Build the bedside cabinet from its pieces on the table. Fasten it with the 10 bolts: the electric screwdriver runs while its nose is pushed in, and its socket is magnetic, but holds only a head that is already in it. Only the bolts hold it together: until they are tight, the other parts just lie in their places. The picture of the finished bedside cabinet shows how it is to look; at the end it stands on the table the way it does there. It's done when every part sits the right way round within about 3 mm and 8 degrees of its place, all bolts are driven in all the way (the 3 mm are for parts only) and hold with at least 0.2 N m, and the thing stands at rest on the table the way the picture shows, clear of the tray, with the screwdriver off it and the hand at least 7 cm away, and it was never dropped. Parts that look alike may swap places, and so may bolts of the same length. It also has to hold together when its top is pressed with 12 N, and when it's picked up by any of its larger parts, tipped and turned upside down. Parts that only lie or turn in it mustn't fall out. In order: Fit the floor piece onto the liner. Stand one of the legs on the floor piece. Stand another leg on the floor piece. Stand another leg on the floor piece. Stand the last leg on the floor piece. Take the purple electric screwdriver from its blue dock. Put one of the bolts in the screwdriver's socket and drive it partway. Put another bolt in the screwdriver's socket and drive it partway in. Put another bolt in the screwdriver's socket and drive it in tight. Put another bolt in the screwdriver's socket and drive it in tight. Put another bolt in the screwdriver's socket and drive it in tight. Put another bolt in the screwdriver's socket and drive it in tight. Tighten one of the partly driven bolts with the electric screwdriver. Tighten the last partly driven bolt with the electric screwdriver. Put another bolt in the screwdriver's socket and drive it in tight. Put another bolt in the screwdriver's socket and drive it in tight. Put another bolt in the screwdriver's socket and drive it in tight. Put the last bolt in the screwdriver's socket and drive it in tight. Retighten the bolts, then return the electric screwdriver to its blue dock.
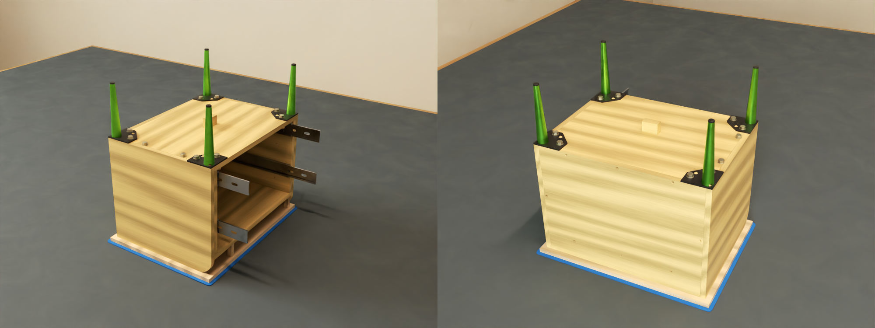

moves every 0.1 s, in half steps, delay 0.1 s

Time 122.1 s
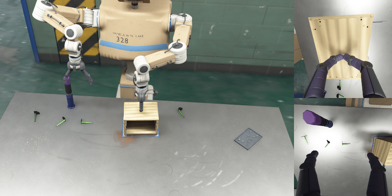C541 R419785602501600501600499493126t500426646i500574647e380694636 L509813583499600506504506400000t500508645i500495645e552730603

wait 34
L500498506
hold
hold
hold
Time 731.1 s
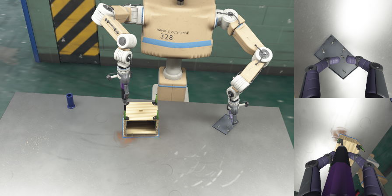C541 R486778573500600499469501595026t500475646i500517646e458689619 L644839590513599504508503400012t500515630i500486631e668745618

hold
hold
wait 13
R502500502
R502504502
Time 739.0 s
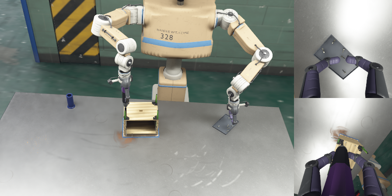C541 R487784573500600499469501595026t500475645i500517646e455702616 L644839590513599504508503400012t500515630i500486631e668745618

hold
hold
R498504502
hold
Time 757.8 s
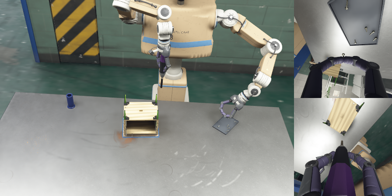C541 R538756605500600500448500586026t500475646i500517646e482671624 L625833597429571495540534415000t500508629i500495630e688747645

R552490536502494498500 L445474516544458542500
R527492521 L441472517552460540500
R508494510 L439470519556462536500
L439470519557462534500
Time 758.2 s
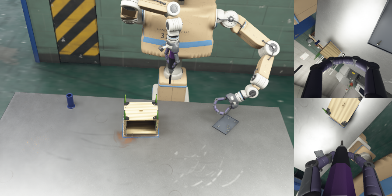C541 R547755612501600501445499584026t500475646i500517646e491670624 L613827601414550491546570445000t500508629i500495630e688752649

L439472519559464530500
L441472519561466529500
L441470521563468527500
L439470523565470525500
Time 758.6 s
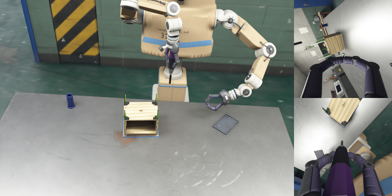C541 R547755612501600501445499584026t500475646i500517646e491670624 L600821605408536487537592491000t500508629i500495630e686758653

L437470523565472525500
L435470521567472525500
L437470521565474525500e483528517
L435468523565474525500
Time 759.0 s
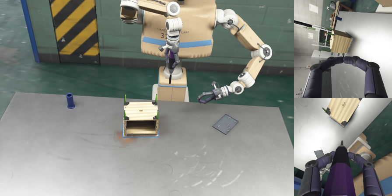C541 R547755612501600501445499584026t500475646i500517646e491670624 L587814609405527483518590541000t500508629i500495630e683764658

L437468523567474527500
L437468521567474527500
L439470521565476529500
L439472521563476533500
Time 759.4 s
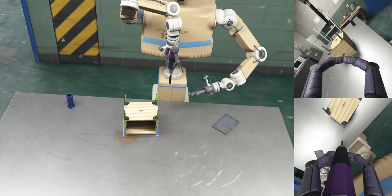C541 R547755612501600501445499584026t500475646i500517646e491670624 L574807612405518476492561578000t500508629i500495630e678770663

L441474519560476536500
L447476516551478534500
L454478512543482530500
Ri500462477 L454480508535484527500
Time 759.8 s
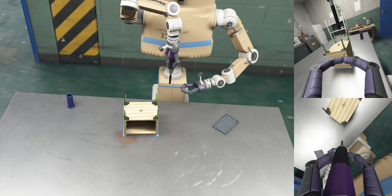C541 R547755612501600501445499584026t500475646i500517646e491670624 L563801614406507466468521592000t500508629i500495630e670778672

L450480502527486523500
L440478493519492515500
L431478483
R498496502 L439474481502498502500
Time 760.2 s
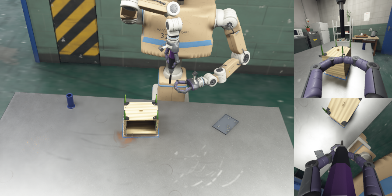C541 R547755612501600501445499584026t500475646i500517646e491670624 L552797613408501460460500592000t500508629i500495630e660784676

L457470486
L480476495
hold
hold
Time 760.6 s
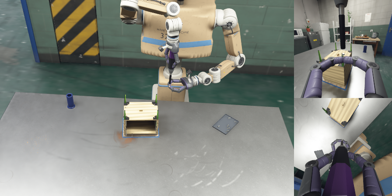C541 R547755612501600501445500584026t500475646i500517646e492670624 L545792610409501459459499591000t500508629i500495630e652787673

L498498502
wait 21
Lt500497499
hold
hold
hold
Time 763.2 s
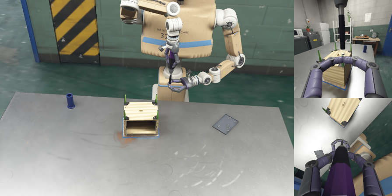C541 R547755612501600501445500584026t500475646i500517646e492670624 L545792610409501459459499591000t500507630i500495630e652787673

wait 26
L500496502500502500500
L502490502500512500500
L502484502500518500500
L502484502500516500500
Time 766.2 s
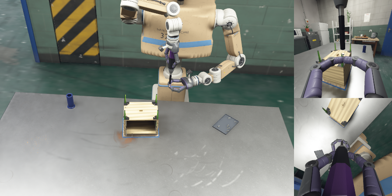C541 R547755612501600501445500584026t500475646i500517646e492671624 L545792610408501462462499592000t500507630i500495630e653787671

L500488502
L498490502
L498494504500498500500
hold
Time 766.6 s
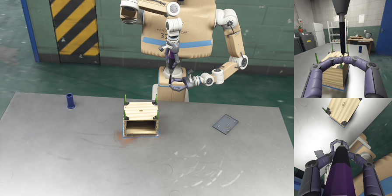C541 R547755612501600501445499584026t500475646i500517646e492670624 L545789610405501468468499595000t500507630i500495630e655786667

L498496502500498500500
L498496502500498500500
L498496502
L498496502500498498500
